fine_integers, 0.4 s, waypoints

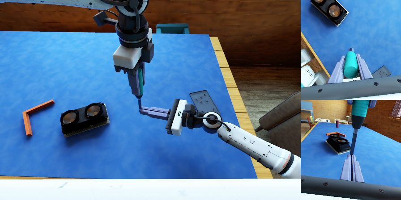R 437 28 89, 34 90 -27, 94 -35 0, 2. L 441 38 240, 0 0 -100, 94 -33 0, 33. Base. Head 0 56. Camera 141 0 604, 56 0 -83, 0 -100 0
43662,2821,8911,-16980,-11774,-12883,172,44059,3817,23981,-25631,-18123,-18,3343,0,0,0,-20,9769

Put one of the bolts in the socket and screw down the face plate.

43670,2802,8806,-16975,-11769,-12890,972,44043,3839,24068,-25594,-18099,-83,43,-4,11,1,-22,9761
